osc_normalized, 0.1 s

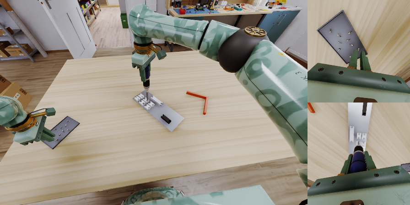R 595 -22 199, 0 0 -100, -83 55 -1, 33. L 419 421 45, 0 0 -100, -97 -23 0, 10. Base. Camera 179 -9 519, 62 -8 -78, -12 -99 0

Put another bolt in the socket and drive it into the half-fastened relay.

[0.000, 0.000, 0.000, 0.000, 0.000, 0.000, 0.58, -0.012, 0.040, -0.023, 0.000, 0.002, 0.010, 0.82, 0.000, 0.000, 0.000]
